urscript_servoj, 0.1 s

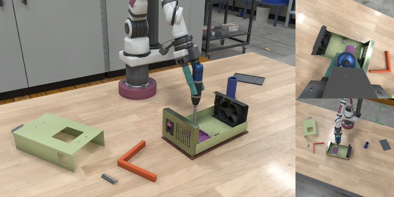R joints 5 13 124 21 26 -55, 405 10 170, 39 15 -91, 34 -94 -1, 33. Camera 1120 -579 583, -78 44 -44, 49 87 0
servoj([0.0808, 0.2274, 2.1665, 0.3740, 0.4472, -0.9607])
rq_move(148)

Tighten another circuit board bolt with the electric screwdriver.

servoj([0.0829, 0.2337, 2.1727, 0.3934, 0.4347, -0.9762])
rq_move(254)
